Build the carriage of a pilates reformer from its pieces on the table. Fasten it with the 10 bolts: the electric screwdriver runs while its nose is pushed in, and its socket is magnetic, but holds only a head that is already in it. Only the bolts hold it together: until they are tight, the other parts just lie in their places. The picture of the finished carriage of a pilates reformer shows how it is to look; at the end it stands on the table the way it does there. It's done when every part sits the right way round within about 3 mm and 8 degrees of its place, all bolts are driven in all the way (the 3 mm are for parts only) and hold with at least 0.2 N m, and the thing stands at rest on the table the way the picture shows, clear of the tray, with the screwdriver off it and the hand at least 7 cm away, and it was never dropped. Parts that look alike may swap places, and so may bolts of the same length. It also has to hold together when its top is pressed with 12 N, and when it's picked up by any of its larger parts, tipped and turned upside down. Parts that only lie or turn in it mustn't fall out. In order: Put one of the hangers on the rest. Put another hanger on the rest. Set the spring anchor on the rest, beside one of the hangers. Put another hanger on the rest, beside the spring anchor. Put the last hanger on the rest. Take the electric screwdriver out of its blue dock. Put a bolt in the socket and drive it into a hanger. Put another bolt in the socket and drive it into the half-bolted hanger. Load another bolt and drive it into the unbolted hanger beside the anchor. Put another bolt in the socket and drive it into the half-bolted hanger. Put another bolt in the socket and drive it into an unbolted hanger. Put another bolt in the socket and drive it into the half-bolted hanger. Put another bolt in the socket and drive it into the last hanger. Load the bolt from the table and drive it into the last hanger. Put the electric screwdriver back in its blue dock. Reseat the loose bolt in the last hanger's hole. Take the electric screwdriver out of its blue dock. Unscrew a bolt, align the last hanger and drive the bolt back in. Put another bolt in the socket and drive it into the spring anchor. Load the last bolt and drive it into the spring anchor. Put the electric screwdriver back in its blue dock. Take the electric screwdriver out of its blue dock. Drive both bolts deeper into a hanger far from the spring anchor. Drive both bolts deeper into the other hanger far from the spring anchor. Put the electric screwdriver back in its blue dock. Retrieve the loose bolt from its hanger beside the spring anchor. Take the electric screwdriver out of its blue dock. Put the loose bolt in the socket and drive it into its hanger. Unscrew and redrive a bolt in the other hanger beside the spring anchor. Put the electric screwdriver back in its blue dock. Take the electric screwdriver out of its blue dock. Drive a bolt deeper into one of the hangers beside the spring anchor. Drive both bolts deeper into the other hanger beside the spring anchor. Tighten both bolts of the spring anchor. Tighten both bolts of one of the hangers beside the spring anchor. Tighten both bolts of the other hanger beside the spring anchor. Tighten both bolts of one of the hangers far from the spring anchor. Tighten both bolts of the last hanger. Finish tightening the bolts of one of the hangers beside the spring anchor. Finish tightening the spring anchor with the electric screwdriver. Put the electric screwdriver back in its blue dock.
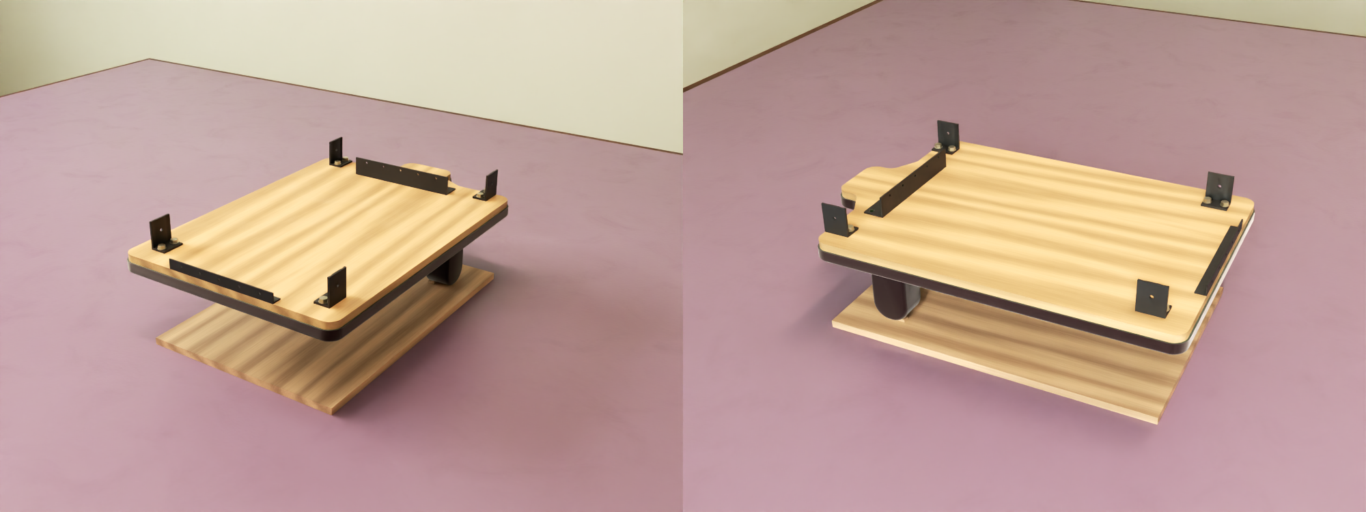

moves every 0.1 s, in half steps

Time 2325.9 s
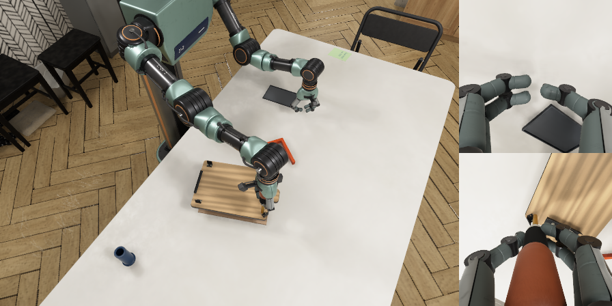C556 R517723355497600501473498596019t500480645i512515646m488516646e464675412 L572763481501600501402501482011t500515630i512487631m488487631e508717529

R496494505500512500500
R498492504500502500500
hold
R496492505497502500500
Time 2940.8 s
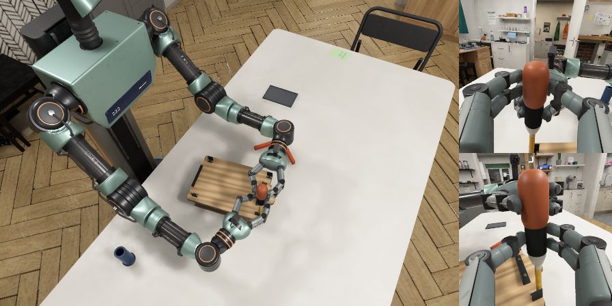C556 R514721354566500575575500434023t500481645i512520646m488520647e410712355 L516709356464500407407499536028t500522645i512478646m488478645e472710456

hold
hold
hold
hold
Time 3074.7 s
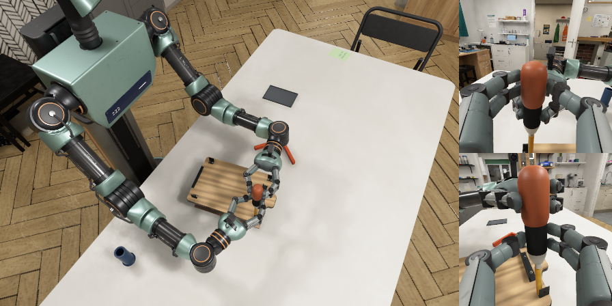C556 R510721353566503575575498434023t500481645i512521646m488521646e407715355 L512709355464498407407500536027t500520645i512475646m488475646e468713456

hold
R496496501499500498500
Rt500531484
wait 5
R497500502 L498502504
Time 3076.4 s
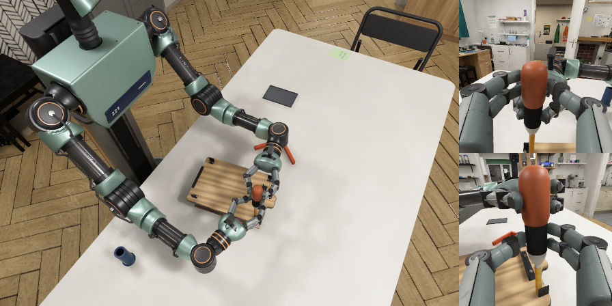C556 R510723353566502575575498434023t500481645i512521646m488521646e407714355 L512710355465497407406501535027t500520645i512476646m488476646e468713456

Rt500530485
R497498500 L500496503m500527490
R497492500 L501492504
R497490500 L500490503
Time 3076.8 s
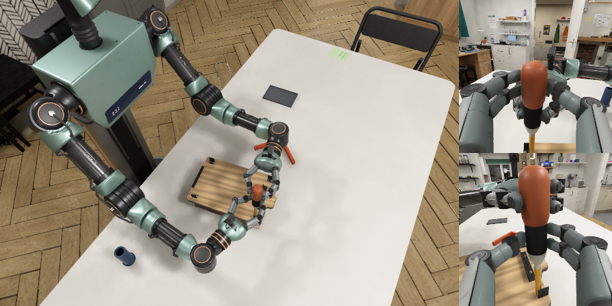C556 R510722353566503575575498434023t500481645i512521646m488521646e407715355 L512710355464497407407500536027t500520645i512476646m488476646e468713456

R497490500 L498490504
hold
hold
Lm500528489
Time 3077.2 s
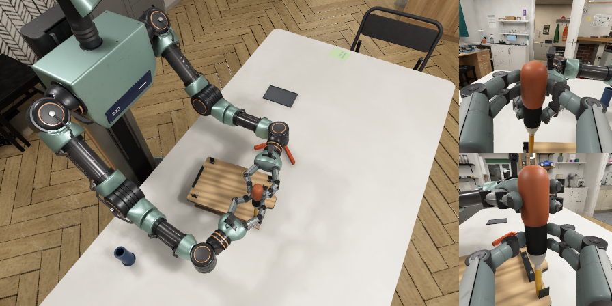C556 R510722353566503575575498434023t500481645i512521646m488520646e407715355 L512709355464498407407501536027t500520645i512476646m488476646e468713456

hold
hold
hold
hold
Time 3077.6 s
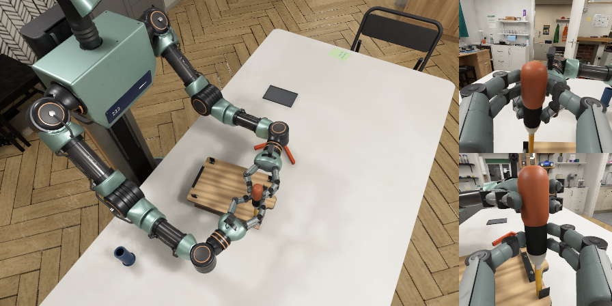C556 R510722353566503575575498434023t500481645i512521646m488520646e407715355 L512709355464497407407501536027t500520645i512476646m488476646e468713456

Rt500525489i500479492m500479492
R497496500500496500500t500510497i500492498m500492498 L498496504500494500500
R497496500500490500500t500499500i500501500m500501500 L497496502500488500500
R497494500500490500500t500498500i500502500m500502500 L497496502500488500500
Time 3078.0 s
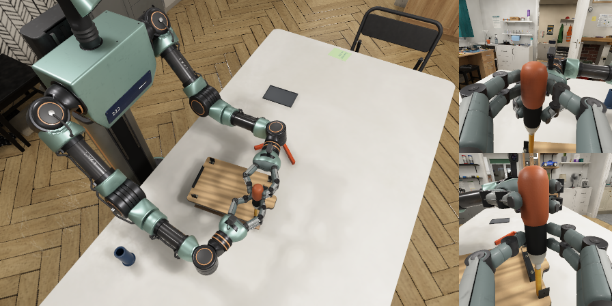C556 R510722353563503578578498437026t500479645i512522646m488522646e409713354 L512709355469498405405501531027t500520645i512476646m488476646e466715457

R497492502t500497500i500503500m500503500
Rt500497500i500503500m500503500 L498494504
Rt500491500i500507500m500507500
R497496502i500505500 L497492502
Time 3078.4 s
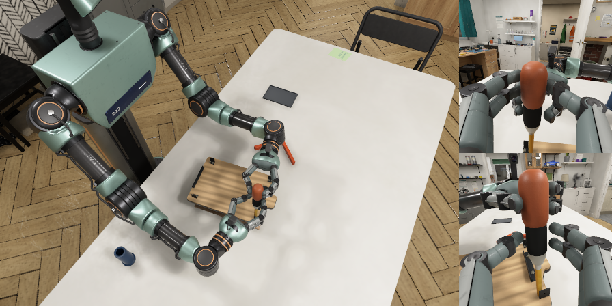C556 R510721352562503579579498438037t500473645i512527646m488527646e410711353 L512709355470498405405501530027t500520645i512476646m488476646e464717457

R498494504i500504500m500504500 L498492501
R498494504 L498490501
R498494504 L497490502
R498492504 L497492502
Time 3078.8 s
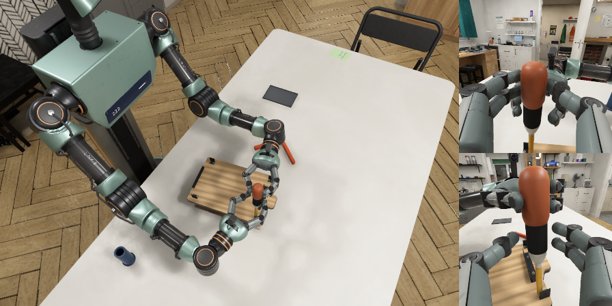C556 R510720353562503578579498438044t500469645i512530646m488530646e410711353 L512708355470498405405501530027t500520645i512476646m488476646e464716457

L497492502
R498492504500502500500 L498490501500504500500
R497492502500506500500 L498490501500506500500
R497492502500508500500 L500490503499508498500
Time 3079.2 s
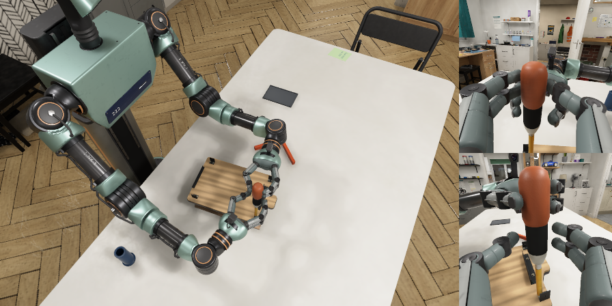C556 R510719353564503577577498436044t500469645i512530646m488530646e409713354 L512707355468498405405501532027t500520645i512476646m488476646e466715456

R497492502500508500500 L500492503499508498500
R497492502500506500500 L500492503500506500500
hold
hold
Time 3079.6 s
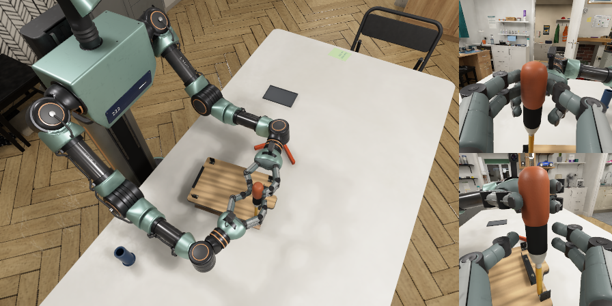C556 R510719353566503575575498434044t500469645i512530646m488530646e406715355 L512706355464498407407501536027t500520645i512476646m488476646e468713456

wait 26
Lt500469484
hold
hold
hold
hold
hold
hold
hold
hold
hold
hold
hold
hold
hold
hold
hold
hold
hold
hold
Lm500528488
hold
hold
Li500527490
hold
hold
hold
R501498502 L501498502
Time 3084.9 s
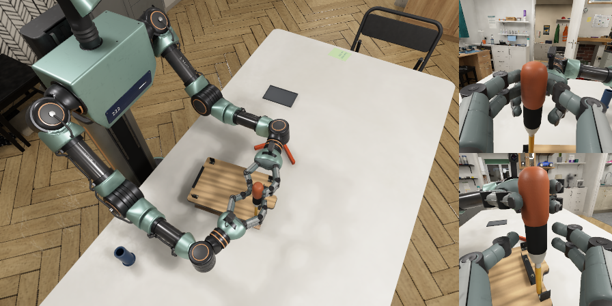C556 R510719353566503575575498434044t500469645i512530646m488530646e406715355 L512706355464498407407501536027t500520645i512476646m488476646e468713456

R507498500497500500500 L506500498
R515498497 L512500496
R516500495497500500500 L514502495
R512502496 L510502497
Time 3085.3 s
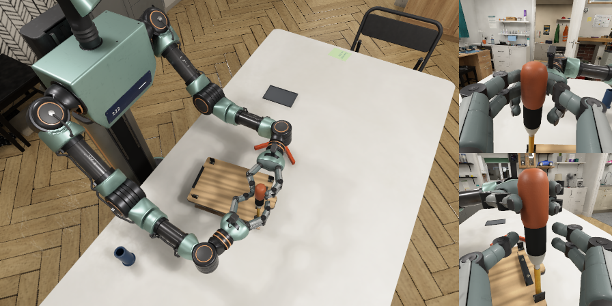C556 R513719352566504575575497434044t500469645i512530646m488530646e409712354 L514707354464498407407501536027t500520645i512476646m488476646e470710455

R504502499498500501500 L503500498
L498500501
R497500502
R497502502 L497500502
